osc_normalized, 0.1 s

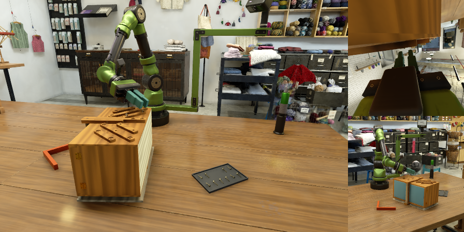R 370 79 208, 46 82 -36, -88 47 -4, 14. Camera 1021 324 400, -93 -19 -33, -21 98 1

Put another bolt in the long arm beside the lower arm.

[0.003, 0.049, 0.063, -0.003, 0.077, 0.056, 0.37]
